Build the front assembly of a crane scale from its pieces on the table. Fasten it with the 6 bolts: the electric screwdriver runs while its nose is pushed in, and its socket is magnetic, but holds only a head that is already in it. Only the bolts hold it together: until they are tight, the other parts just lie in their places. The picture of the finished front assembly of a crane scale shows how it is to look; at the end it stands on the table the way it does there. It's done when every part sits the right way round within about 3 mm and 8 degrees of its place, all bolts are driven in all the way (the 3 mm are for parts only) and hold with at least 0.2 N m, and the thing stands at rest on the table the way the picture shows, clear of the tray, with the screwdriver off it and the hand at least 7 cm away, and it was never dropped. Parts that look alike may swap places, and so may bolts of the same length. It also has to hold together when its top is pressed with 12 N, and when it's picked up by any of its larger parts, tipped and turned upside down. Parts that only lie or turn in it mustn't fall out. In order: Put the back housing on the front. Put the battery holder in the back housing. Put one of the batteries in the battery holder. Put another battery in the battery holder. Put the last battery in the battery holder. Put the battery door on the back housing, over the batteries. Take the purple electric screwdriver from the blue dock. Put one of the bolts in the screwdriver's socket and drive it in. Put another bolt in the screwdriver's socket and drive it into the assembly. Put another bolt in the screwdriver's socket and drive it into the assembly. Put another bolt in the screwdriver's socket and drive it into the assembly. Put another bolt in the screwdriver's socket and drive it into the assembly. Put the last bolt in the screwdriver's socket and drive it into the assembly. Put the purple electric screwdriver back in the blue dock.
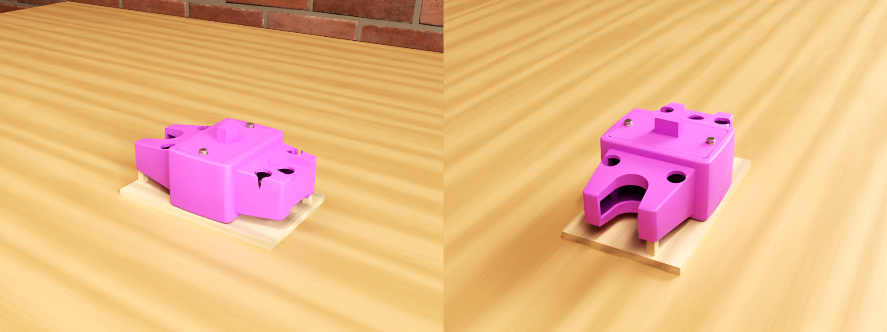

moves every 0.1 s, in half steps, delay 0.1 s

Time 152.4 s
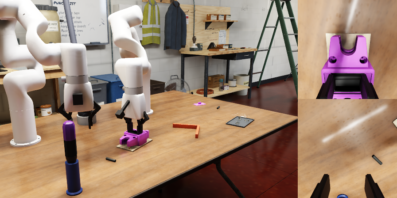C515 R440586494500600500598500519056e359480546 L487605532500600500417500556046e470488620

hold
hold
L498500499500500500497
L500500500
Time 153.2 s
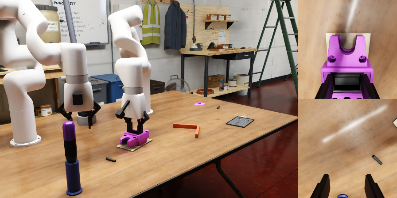C515 R440586494500600500598500518056e359480546 L487604532500600500417500555046e470488620

R540488500500524500500 L531438534500464500505
R563526503502536501500 L557448556501450498507
R566542503502540501500 L559474566503448500500
R555538500500540500500 L549496560503454500500e667488553
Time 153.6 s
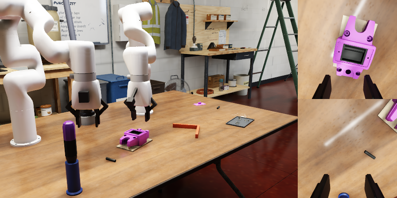C515 R449585494499600500600501500056e364479544 L495592540500600499405501532053e482482631

R548544502500538500497 L549504557503454500500
R552556500498544499500 L555496559500446500500
R558572500500552497500 L571500574501430498500e569514580
R551582502500550497500 L579506583501418498500
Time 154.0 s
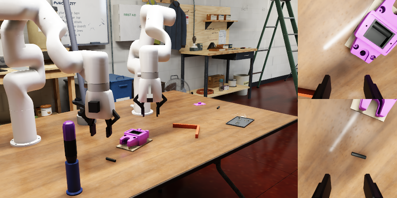C515 R460595494499600500595501470053e377480537 L506593552500600500400500495053e510481643

R537578500498540499500 L576506583500414500500
R521562500498524499500 L575506588502412501500e509516589
R509548502498512499500 L574506589503408500500
R503526500500506497500 L571506584501408498500e481516581
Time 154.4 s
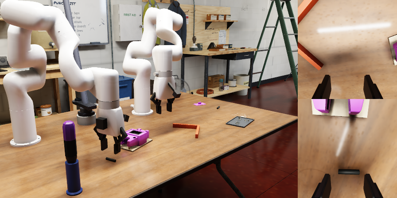C515 R466610494499600500585501447053e391485530 L522594570500600499422500438053e517485662

L571506584501408498500
L573504581501408498500
L576502580503406500500e456510549
L573502575502410501500
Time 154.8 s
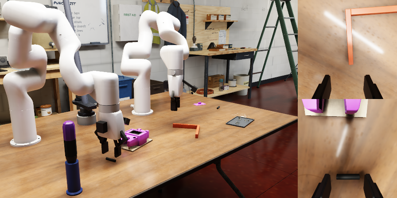C515 R467612494500600500584500446053e393486529 L537595587501600500476500403053e511488678

L575504579500408500500
L569508577501410498500e453498510
L572508579501408498500
L572508579501406498500
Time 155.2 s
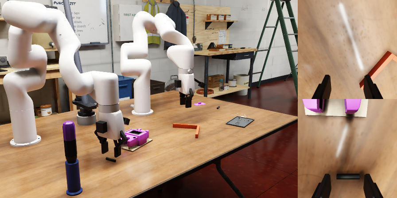C515 R466612494500600500584500446053e393486529 L551596602501600500541500409053e502489684

L572506576500408500500e471488481
L572504576500410500500
L578502582500408500500
L576506580503410500500e502480454
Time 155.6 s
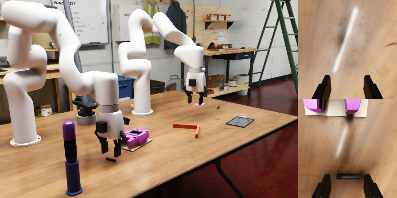C515 R466612494500600500584500446053e393486529 L566597619500600500588500453053e495486680

L581506584501408498500
L578508584500412500500
L578508584500414500500
L568506571501428498500
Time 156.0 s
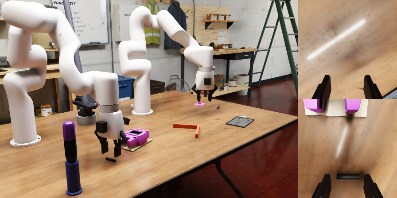C515 R466612494500600500584500446053e393486529 L583599636499600500599501517053e498482669

L559506560501440498500
L555504559501446498500
L564506567501442498500e559518341
L573514578501436498500
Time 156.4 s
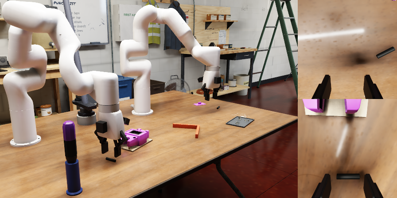C515 R466612494500600500584500446053e393486529 L595600650499600501582500557053e506480649

L568534574498438499500
L556544566498446499500
L536552544500462500500
L517548520500478500500
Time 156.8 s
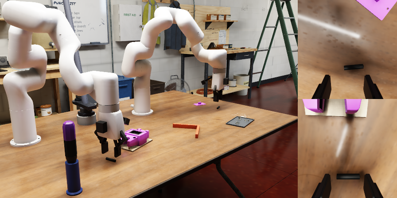C515 R466612494500600500584500446053e393486529 L608606664499600500552500586053e524490626

L503532503
R500500500 L501512498500498497500
hold
hold
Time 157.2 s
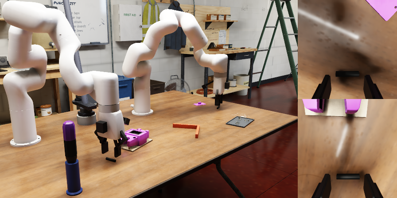C515 R466612494500600500584500446053e393486529 L609612665499600500546500589053e531494624

hold
hold
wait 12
R502510501
R504524501
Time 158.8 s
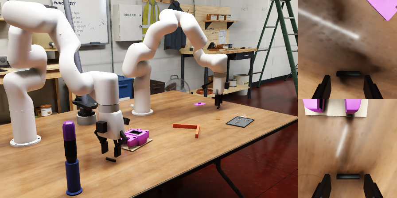C515 R466612494500600500584500446053e393486529 L609612665500600500546500589053e531494624

R502526501
R503514500
hold
R500502500
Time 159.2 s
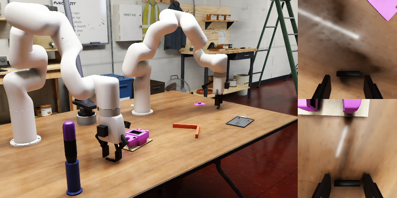C515 R467616494500600500584500446053e395487528 L609612665500600500547500589053e530494624

R500500500500500500482
hold
hold
hold
hold
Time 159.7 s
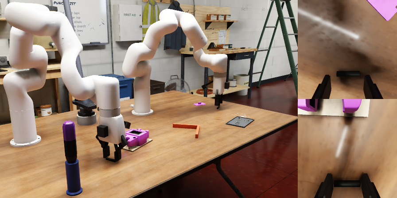C515 R467616494500600500584500446043e395487528 L609612665500600500546500589053e531494624

hold
hold
hold
R500500500500500500490
hold
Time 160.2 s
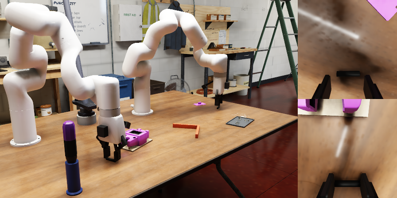C515 R467616494500600500584500446042e395487528 L609612665500600500546500589053e531494624

hold
hold
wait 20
R500490500500508500500
R500468503500524500500
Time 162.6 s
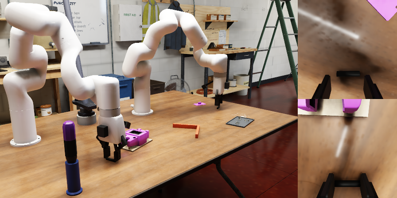C515 R467616494500600500584500445042e395487528 L609612665500600500546500589053e530494624

R505448510500546500500
R512444520500568500500
R517456530502582501500
R520462535500592500500
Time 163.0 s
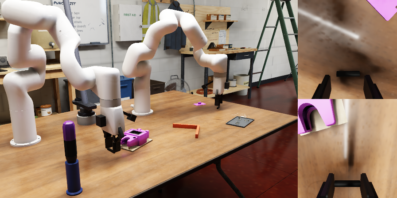C515 R468607497500600500558500418042e391485531 L609612665500600500546500589053e531494624

R519472537499590502500
R519480537499590502500
R520484535502590501500
R522486539503590500500
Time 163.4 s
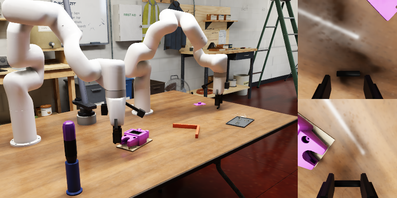C515 R472601505500600500496500400042e389483535 L609612665500600500546500589053e530494624

R523486541500588500500
R520490541500590500500
R520490538500592500500
R519490537500592500500
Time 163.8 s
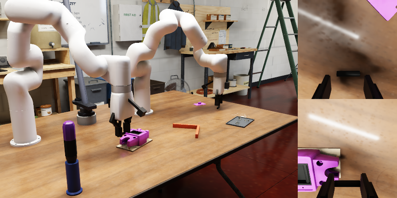C515 R477599513500600500438500422042e389483537 L609612665500600500546500589053e530494624

R522490539500590500500
R520494541500590500500
R523494541500592500500e513504516
R525494545500590500500
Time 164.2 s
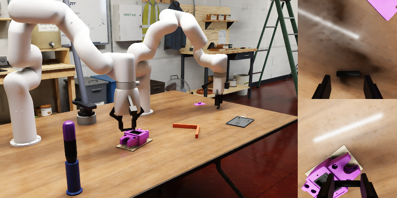C515 R481597521500600500403500476042e390484539 L609612665500600500546500589053e530494624

R527496549500590500500
R527502552500590500500
R525512545500578500500
R517528530502554501500
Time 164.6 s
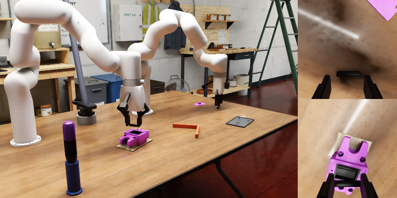C515 R487596531500600500408500539042e393485542 L609612665500600500546500589053e530494624

R508530512500530500500
R503518503
hold
hold
